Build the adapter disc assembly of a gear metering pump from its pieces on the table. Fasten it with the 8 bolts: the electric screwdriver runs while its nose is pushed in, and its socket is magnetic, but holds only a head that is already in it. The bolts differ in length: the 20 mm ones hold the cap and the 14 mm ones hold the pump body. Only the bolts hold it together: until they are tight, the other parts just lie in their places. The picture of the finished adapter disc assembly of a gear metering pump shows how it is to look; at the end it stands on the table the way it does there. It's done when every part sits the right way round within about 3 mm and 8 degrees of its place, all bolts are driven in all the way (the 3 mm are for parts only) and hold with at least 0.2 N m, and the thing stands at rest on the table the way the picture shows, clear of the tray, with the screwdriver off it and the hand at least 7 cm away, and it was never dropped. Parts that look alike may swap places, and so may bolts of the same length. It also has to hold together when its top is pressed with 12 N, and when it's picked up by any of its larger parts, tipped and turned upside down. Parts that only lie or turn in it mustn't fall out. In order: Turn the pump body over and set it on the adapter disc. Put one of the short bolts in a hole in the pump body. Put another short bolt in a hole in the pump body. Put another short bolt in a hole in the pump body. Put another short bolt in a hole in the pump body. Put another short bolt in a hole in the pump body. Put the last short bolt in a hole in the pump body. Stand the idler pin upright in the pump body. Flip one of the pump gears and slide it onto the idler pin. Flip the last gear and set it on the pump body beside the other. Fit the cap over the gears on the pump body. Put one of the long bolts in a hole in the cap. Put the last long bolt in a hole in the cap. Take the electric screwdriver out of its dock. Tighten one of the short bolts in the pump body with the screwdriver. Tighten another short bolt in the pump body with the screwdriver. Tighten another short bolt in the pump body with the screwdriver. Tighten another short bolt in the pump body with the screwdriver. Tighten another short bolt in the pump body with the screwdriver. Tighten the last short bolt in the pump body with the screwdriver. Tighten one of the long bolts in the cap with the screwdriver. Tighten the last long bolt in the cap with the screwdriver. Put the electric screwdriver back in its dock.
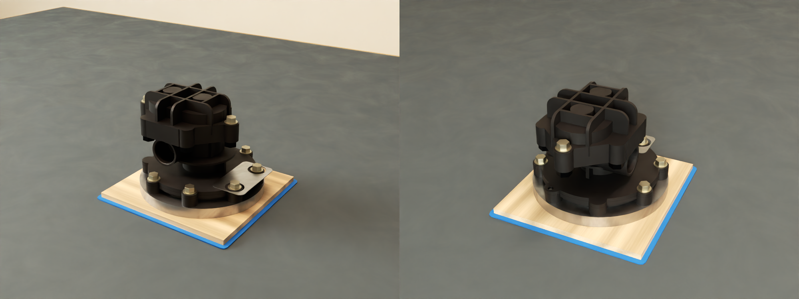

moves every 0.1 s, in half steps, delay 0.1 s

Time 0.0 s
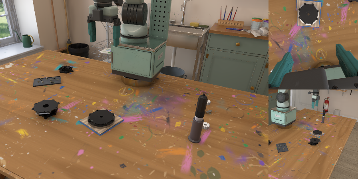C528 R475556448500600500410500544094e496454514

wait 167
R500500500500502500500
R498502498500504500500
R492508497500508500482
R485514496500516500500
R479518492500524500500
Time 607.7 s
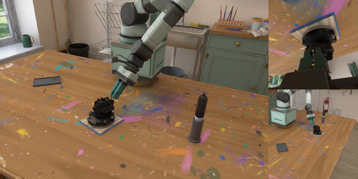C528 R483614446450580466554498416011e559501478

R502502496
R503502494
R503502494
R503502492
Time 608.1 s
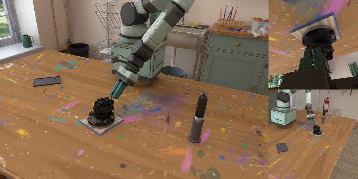C528 R483614446449580467553499415011e559501479

R501502492
R501502494
R502502496
R500502498
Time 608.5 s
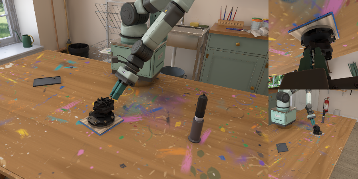C528 R483614444449580467554499416011e559501478

R498502500
R498502502
R496502504
R495502507
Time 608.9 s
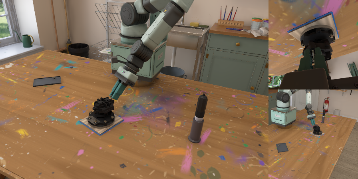C528 R483614445450580466554498416011e558501478

hold
R499502506
hold
hold
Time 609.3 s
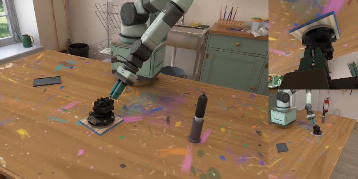C528 R482614446450580466554498416011e558501478

R500502502
R502502504
hold
R504502502
R504502500
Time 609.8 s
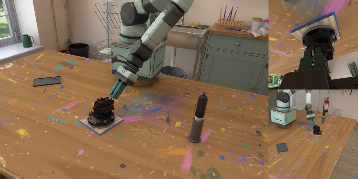C528 R483614446450580466554498416011e558501478

R502504498
R502502496
R504502496
R502502496
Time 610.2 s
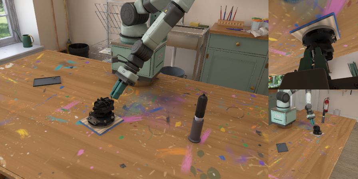C528 R483614446450580467554499416011e559501478

R501502494
R499502494
R499502492
hold
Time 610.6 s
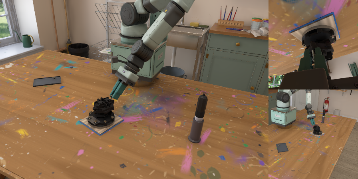C528 R483614445449580467553499415011e559501478

R500502498
R498502502
hold
R500502504
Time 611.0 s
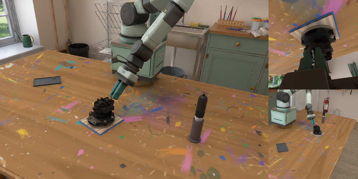C528 R483614445450580466554498416011e558501478

R500502504500502500500
R498502504500504500500
R498502502502500500500
R500502502502496500500
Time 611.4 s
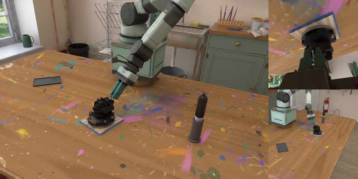C528 R483614445449579466553498415011e559501478

R500502500500494500500
R500502500500498500500
R500502500500506500500
R500502500500508498500
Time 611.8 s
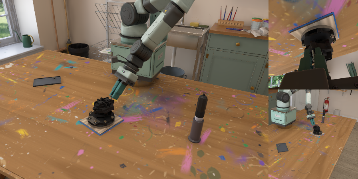C528 R483614445450579465555498417011e559501478

R500504500502502498500
R500502500502496500500
R500502500500492500500
R500502498
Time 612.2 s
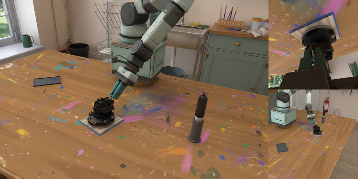C528 R483614445450580467554499416011e559501478

R500502498500504500500
R498502500500508500500
R498502500
R498502498502498500500
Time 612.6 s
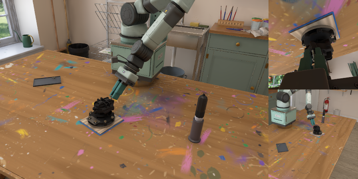C528 R483614445449579467553498415011e559501478

R498502500502494500500
hold
R498502504500500500500
R498502504500506500500
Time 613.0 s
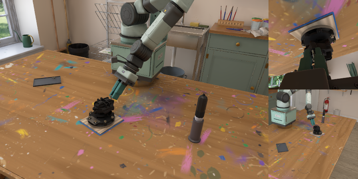C528 R483614445450580466555498416011e558501478

hold
R500504502502500500500
R500502502502494500500
R502502502
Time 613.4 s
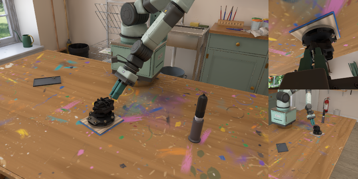C528 R483614445449579467553498415011e559501478

R502502502500500498500
R504502500500506500500
R502502498500506500500
R502502496
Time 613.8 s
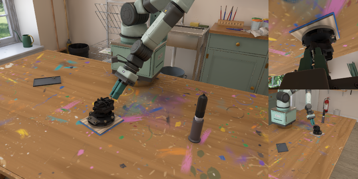C528 R483614446449579467553498415011e559501478

R502502496500494498500
R499502494500492498500
R500504496
R504502500500504500500
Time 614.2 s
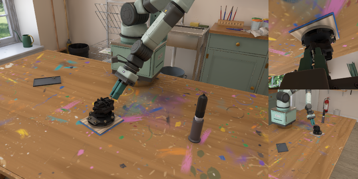C528 R483614445450580466555498416011e558501478

R504502500500508500500
R502502498
R498502496500496498500
R496502498500490498500
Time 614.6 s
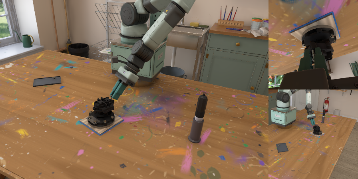C528 R483614445449579468552499415011e559501479

R496502502
R500502500502504500500
R500502500502508500500
R498502500500504500500
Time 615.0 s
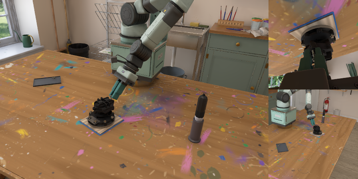C528 R483614445450580466554498416011e558501478

R496502502500498500500
R498502504500494500500
R503502506
R500502504502500500500
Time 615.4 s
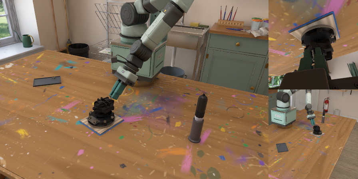C528 R482614445450580466555498416011e558501478

R500502502502506500500
R498502500500508500500
R504502498500500500500
R504502498500494500500
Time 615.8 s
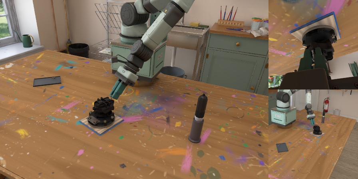C528 R483614446449580467553498415011e559501478

R504502498500492500500
R502502496500498498500
R501502494500504498500
R501502494500506500500
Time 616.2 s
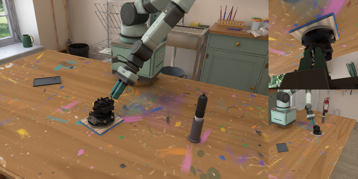C528 R483614445450580466555499416011e559501478

R502502496500502500500
R500502496500496498500
R499502494500492498500
R498502496
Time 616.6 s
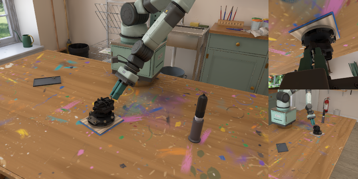C528 R483614445449580467553499415011e559501478

R498502500500502500500
R496502504500508500500
R494502505
R494502505502498500500
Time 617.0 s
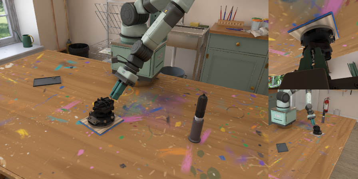C528 R483614445449580467553498415011e559501478

R497502506500494500500
R499502506500496500500
R498502504502502500500
R502502500502506500500
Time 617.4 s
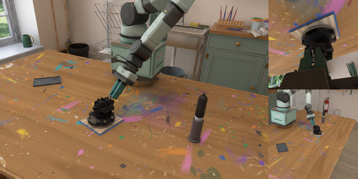C528 R482614446450579465555498417011e559502478

R502502502500506500500
R504502500500500500500
R504502498502494498500
R502502498502492498500
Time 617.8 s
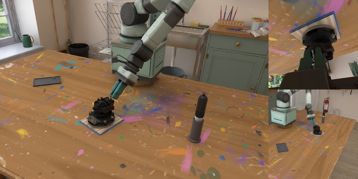C528 R483614446449579467553498415011e559502478

R502502500500498500500
R500502500500506500500
R500502498500508498500
R500502500500502498500
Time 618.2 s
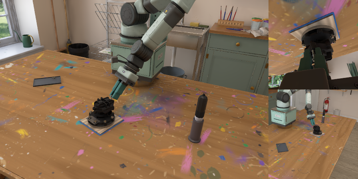C528 R483614445449580467554499416011e559502478

R500502500500494500500
R498502498500492500500
R498502498500498500500
R500502500500504500500
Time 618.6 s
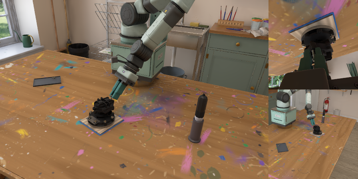C528 R483614445450580465555498417011e559501478

R500502500500506500500
R498502500
R498502500502498500500
R498502500502494500500
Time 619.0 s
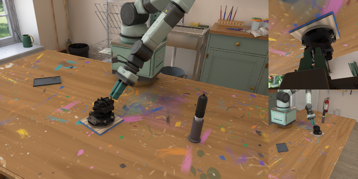C528 R483614445449580467553498415011e559502478

R498502502
R496502502500502500500
R498502504500508500500
hold
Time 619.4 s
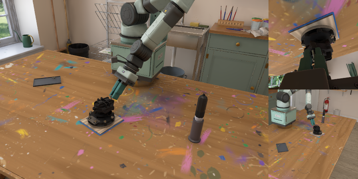C528 R483614445450580466555498416011e559501478

R500502502502498500500
R500502500502492500500
R502502500
R504502500500502500500
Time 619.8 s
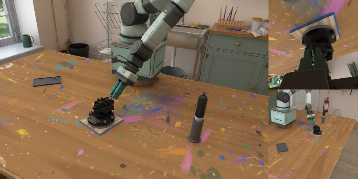C528 R483614445450580466555499416011e559502478

R502502500500506498500
R502502498500506498500
R500502496500500500500
R500502496500494500500
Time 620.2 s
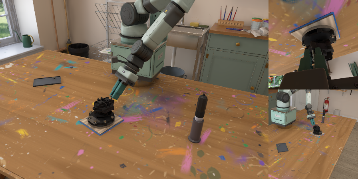C528 R483614445449580467552498415011e559501478

R500502496500492498500
R500502498500498498500
R498502498500506500500
R496502500500508500500
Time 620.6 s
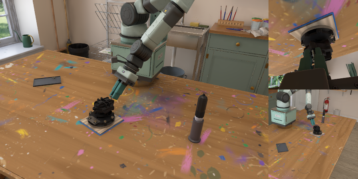C528 R483614445450580466555498417011e559501478

R496502502500502500500
R498502502500496500500
R498502502502494500500
R498502504
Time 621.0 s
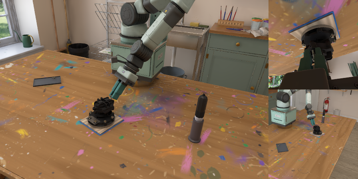C528 R483614445450579466554498416011e559502478

R499502506500504500500
R501502506500508500500
hold
R502502500502498500500
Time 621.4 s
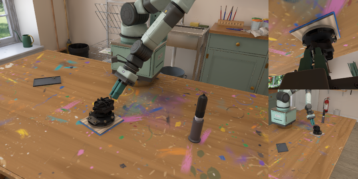C528 R483614446449579467553498415011e559502478

R502502498502494500500
hold
hold
hold
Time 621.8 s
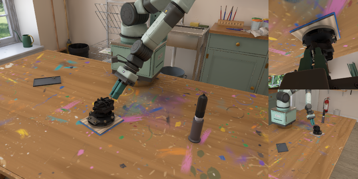C528 R483614446450580466554499416011e559502478

Re572568528
R502500500
R502496502500502500500
R500494500
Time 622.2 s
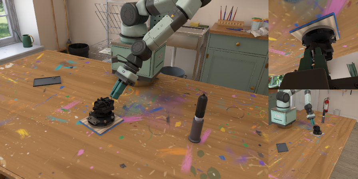C528 R483614446450580466555499416011e567509482

R500494500
hold
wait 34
R500502498
R502504496500498498500
